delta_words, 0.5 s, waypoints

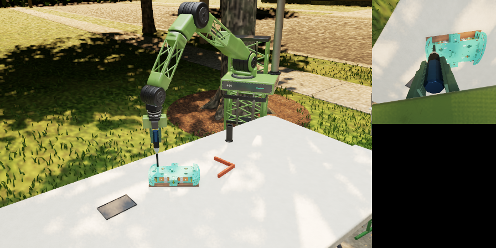R -163 695 1338, -1 100 1, 99 0 10, 28. Base. Camera 1641, -1 41 91, 100 2 0

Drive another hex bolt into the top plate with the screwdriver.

R right 38 down 5 near 12 tipaway 4 tipleft 15 close 13
